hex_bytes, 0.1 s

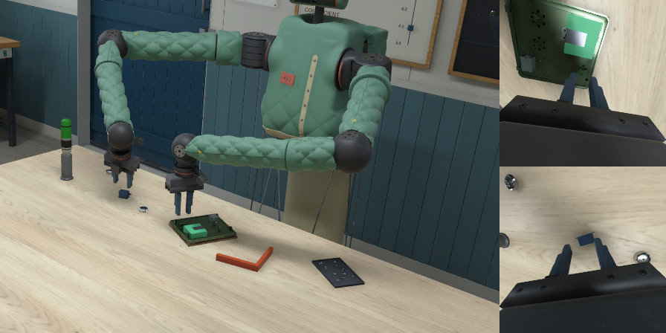R -361 835 1977, -2 93 38, 94 15 -31, 43. L -133 827 1771, 1 100 -1, -87 0 -49, 24. Base. Camera 898, 3 35 94, 100 -9 0

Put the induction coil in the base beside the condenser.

7AE8068187D49237839B0800800800800800800C6F800800800
